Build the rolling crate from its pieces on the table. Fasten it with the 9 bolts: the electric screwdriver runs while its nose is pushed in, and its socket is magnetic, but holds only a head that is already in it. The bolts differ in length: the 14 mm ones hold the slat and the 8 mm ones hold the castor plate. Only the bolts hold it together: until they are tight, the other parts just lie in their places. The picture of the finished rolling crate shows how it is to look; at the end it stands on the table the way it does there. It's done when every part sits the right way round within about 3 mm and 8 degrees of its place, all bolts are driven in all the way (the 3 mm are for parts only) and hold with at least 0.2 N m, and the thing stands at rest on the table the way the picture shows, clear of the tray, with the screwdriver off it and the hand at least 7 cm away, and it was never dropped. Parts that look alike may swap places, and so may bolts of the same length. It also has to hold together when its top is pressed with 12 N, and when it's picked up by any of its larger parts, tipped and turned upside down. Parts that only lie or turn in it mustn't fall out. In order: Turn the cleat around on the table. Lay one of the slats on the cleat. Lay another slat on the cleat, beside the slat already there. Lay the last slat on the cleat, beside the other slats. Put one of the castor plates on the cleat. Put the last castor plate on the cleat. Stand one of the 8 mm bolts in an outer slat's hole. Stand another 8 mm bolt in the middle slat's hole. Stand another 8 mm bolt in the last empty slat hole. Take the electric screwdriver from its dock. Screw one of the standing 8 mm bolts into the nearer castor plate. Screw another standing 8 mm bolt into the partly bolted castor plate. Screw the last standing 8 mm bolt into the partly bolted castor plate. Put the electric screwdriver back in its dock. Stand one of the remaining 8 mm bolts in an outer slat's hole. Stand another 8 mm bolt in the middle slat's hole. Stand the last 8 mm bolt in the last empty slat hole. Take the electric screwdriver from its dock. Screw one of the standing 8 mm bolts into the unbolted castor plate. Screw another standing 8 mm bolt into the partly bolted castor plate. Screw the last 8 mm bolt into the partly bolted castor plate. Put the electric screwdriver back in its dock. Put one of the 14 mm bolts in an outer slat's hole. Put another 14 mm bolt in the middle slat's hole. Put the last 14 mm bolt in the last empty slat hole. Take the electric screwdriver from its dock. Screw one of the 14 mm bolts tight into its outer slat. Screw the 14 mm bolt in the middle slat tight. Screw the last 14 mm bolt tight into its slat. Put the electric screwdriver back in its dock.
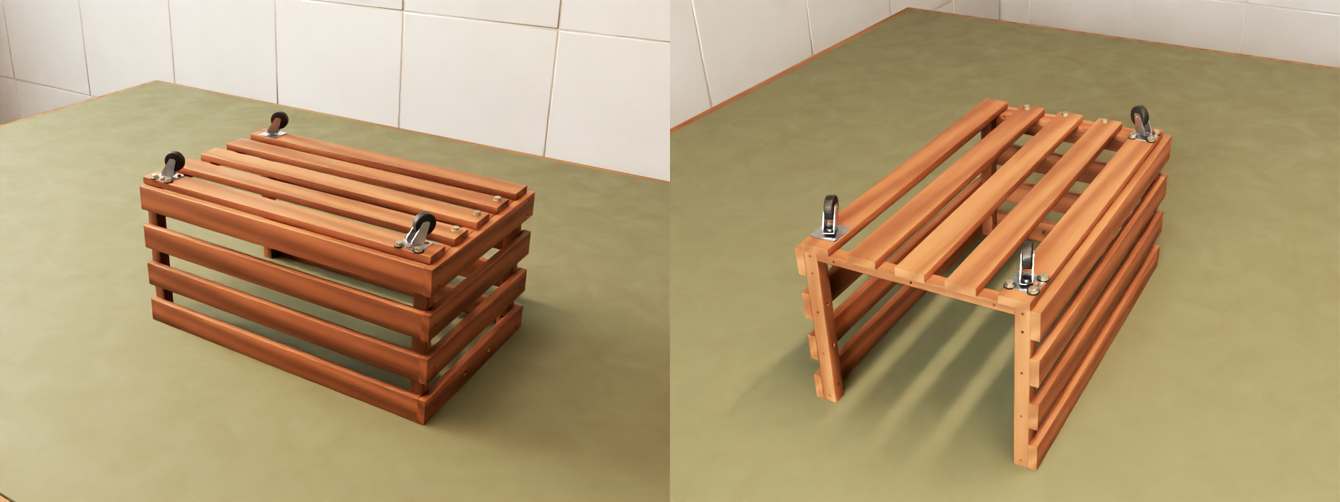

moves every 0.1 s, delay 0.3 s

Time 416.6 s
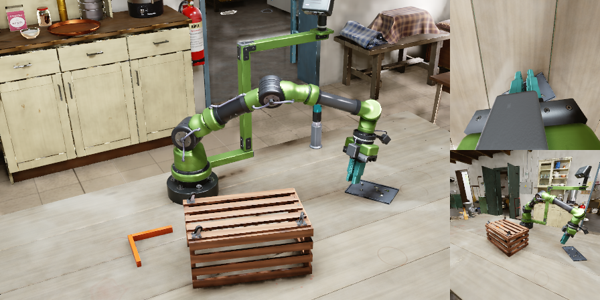C527 R592732632479597486443500582012e530657633

R504502506
hold
R501500500
hold
hold
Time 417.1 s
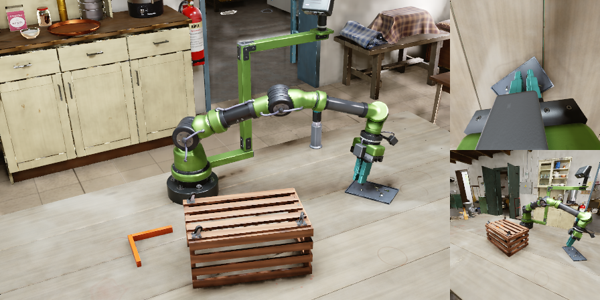C527 R597735639479597487447500585012e534662638

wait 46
R500503500
R500507501
R501513502500499500500
R501517502
R501518501
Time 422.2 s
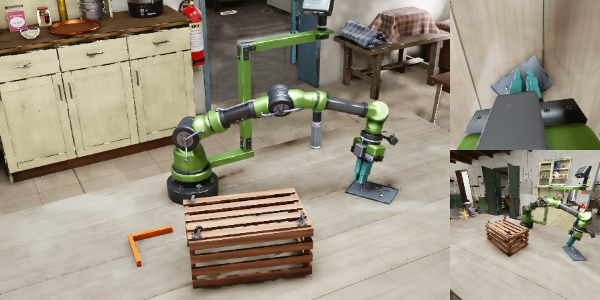C527 R598736639479597487447500585012e534663638

R500515500
R500511500
R500507500
hold
R500503500500499500488
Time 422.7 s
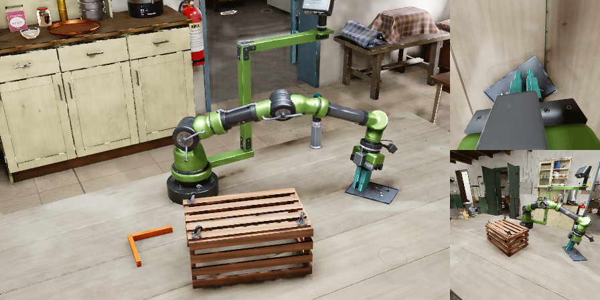C527 R598744639479597487446500584012e536667638

hold
R500503500500500500500
hold
hold
hold
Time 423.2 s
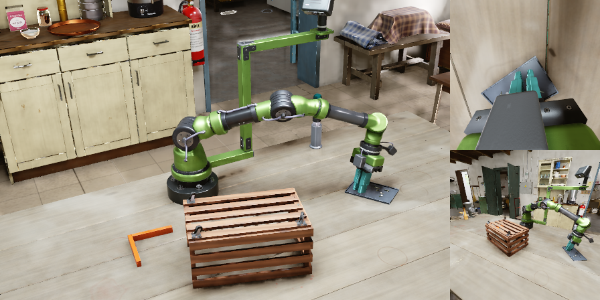C527 R598745639480597487446500584006e536667638

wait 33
R500502500
R500501500
R500499500
R500496500
R500492500
R499488499
R496486496500499500500
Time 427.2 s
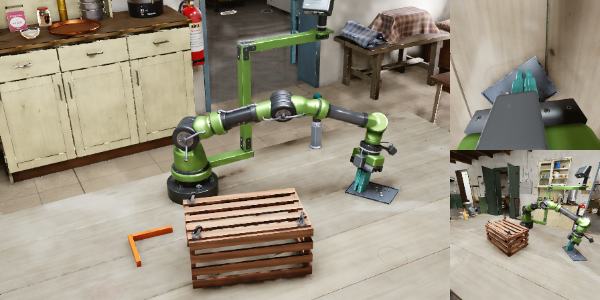C527 R598744639479597487446500584006e536667638

R492485490500498500500
R487483485500496501500e488479485
R480481480500494501500
R477480477500493500500
R476481476500493500500
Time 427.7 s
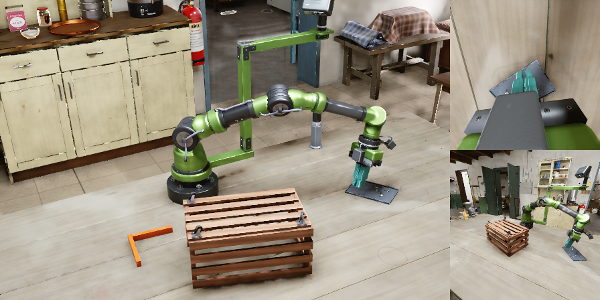C527 R595737635480597486443500582006e532659634

R476481476500493501500
R476481475500493501500
R475481474500492501500
R475481474498492502500
R475480475495493505500
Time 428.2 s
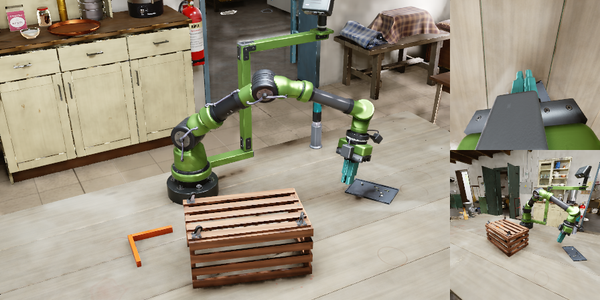C527 R582726622482597483432500574006e519644626

R474479472491493509500e487488502
R473479469486494512500
R473479469482496516500
R473479469479497518500
R472478468477499518500
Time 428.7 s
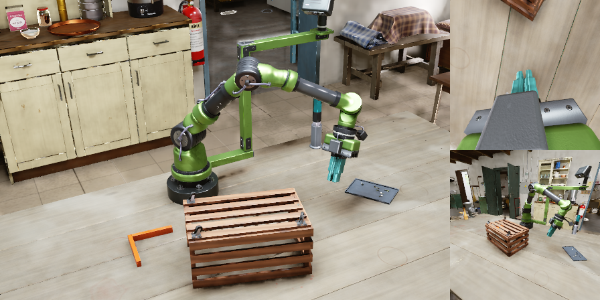C527 R568715607474591468423500564006e510635626

R471476469476500518500
R471475469476500519500
R471477469476500520500
R471481469475500520500
R474487472476500518500
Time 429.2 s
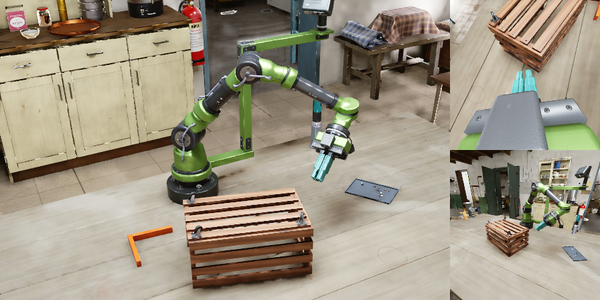C527 R553703590450558436421500562006e512634634

R479495476479500516500
R484502483484500512500
R490508490491500507500
R495510496496500503500
R498507499
